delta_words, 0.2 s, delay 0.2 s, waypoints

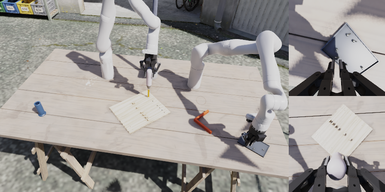R 34 806 1078, -8 94 -34, -98 0 22, 35. L 582 973 678, 0 100 1, 100 0 6, 11. Camera 1017, 0 68 73, 100 0 0

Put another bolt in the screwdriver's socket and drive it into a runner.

R left 3 down 1 tipaway 0 close 10 L right 0 tipnear 1
